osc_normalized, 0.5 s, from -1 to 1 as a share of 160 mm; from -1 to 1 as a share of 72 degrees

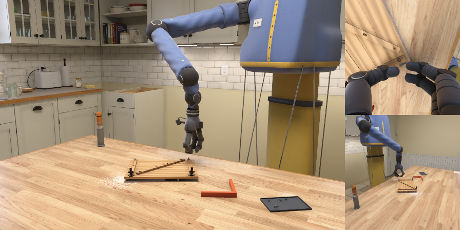R 642 14 69, 0 0 -100, -88 -48 -1, 12, tips 0 -18 159, 15 16 160, -15 16 160. Base. Camera 1505 1152 523, -54 -82 -19, -83 55 0

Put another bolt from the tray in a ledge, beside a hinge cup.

[-0.004, 0.011, 0.020, -0.005, -0.002, 0.000, 0.85, 0.000, 0.000, 0.000, 0.000, 0.000, 0.000, 0.000, 0.000, 0.000, 0.000, 0.000, 0.000]
